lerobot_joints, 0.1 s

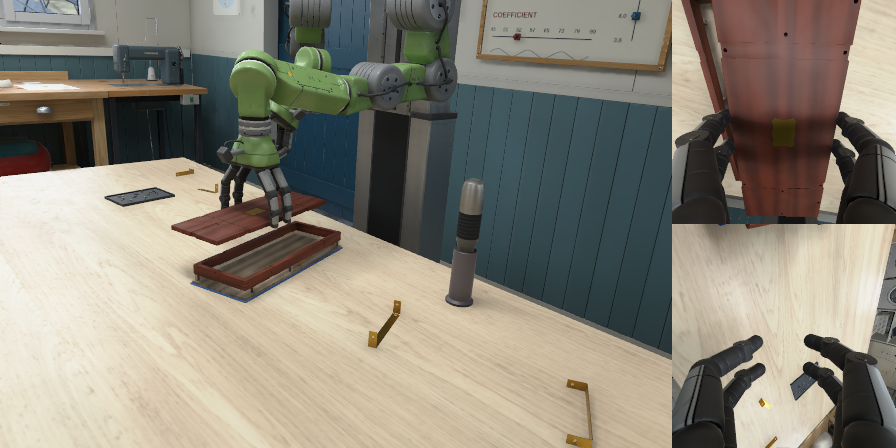R joints -55 -57 70 103 9 -119 93, 355 -33 154, 58 -7 -81, 80 -10 59, 45, tips 18 -31 147, 18 30 147, -18 30 147, -18 -31 147. L joints 0 -17 91 27 45 -126 148, 507 199 97, -1 -1 -100, 24 -97 1, 113, tips 18 64 148, 18 -65 148, -18 -64 148, -18 64 148. Torso joints 676. Base. Camera 1061 1076 423, -62 -71 -32, -76 64 5
{"right_j1.pos": -55.0, "right_j2.pos": -56.7, "right_j3.pos": 69.8, "right_j4.pos": 103.4, "right_j5.pos": 8.6, "right_j6.pos": -118.8, "right_j7.pos": 93.0, "right_grip.pos": 36, "right_thumb_x.pos": 18.4, "right_thumb_y.pos": -30.8, "right_thumb_z.pos": 147.0, "right_index_x.pos": 18.4, "right_index_y.pos": 30.4, "right_index_z.pos": 146.5, "right_middle_x.pos": -18.4, "right_middle_y.pos": 30.4, "right_middle_z.pos": 146.6, "right_ring_x.pos": -18.4, "right_ring_y.pos": -30.9, "right_ring_z.pos": 146.5, "left_j1.pos": 0.4, "left_j2.pos": -17.5, "left_j3.pos": 91.0, "left_j4.pos": 27.2, "left_j5.pos": 45.0, "left_j6.pos": -126.5, "left_j7.pos": 148.4, "left_grip.pos": 89, "left_thumb_x.pos": 18.4, "left_thumb_y.pos": 63.9, "left_thumb_z.pos": 147.6, "left_index_x.pos": 18.4, "left_index_y.pos": -64.7, "left_index_z.pos": 148.2, "left_middle_x.pos": -18.4, "left_middle_y.pos": -64.4, "left_middle_z.pos": 148.2, "left_ring_x.pos": -18.4, "left_ring_y.pos": 63.9, "left_ring_z.pos": 148.1, "t1.pos": 676.2, "forward.pos": 0.0, "left.pos": 0.0, "turn_left.pos": 0.0}

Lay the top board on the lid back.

{"right_j1.pos": -55.1, "right_j2.pos": -56.7, "right_j3.pos": 69.8, "right_j4.pos": 103.4, "right_j5.pos": 8.6, "right_j6.pos": -118.8, "right_j7.pos": 93.1, "right_grip.pos": 36, "right_thumb_x.pos": 18.4, "right_thumb_y.pos": -31.0, "right_thumb_z.pos": 147.0, "right_index_x.pos": 18.4, "right_index_y.pos": 30.7, "right_index_z.pos": 146.6, "right_middle_x.pos": -18.4, "right_middle_y.pos": 30.7, "right_middle_z.pos": 146.6, "right_ring_x.pos": -18.4, "right_ring_y.pos": -30.6, "right_ring_z.pos": 146.6, "left_j1.pos": 3.8, "left_j2.pos": -19.3, "left_j3.pos": 90.5, "left_j4.pos": 28.7, "left_j5.pos": 43.9, "left_j6.pos": -124.6, "left_j7.pos": 146.4, "left_grip.pos": 77, "left_thumb_x.pos": 18.4, "left_thumb_y.pos": 53.9, "left_thumb_z.pos": 149.1, "left_index_x.pos": 18.4, "left_index_y.pos": -49.6, "left_index_z.pos": 151.1, "left_middle_x.pos": -18.4, "left_middle_y.pos": -47.3, "left_middle_z.pos": 150.6, "left_ring_x.pos": -18.4, "left_ring_y.pos": 46.9, "left_ring_z.pos": 151.1, "t1.pos": 676.2, "forward.pos": 0.0, "left.pos": -0.1, "turn_left.pos": 0.0}
